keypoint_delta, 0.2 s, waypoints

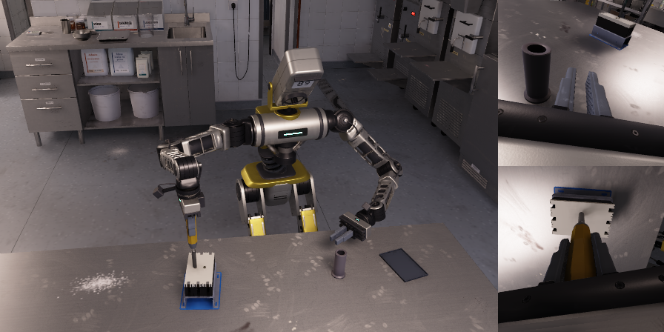R -176 852 1134, 0 100 -1, -30 1 95, 28. L 300 1016 1290, -80 15 -59, -59 0 80, 15. Base. Camera 1864, 0 49 87, 100 0 0

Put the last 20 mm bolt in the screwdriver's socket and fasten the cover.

R500497500492500526508500474 L500500500 B500500500
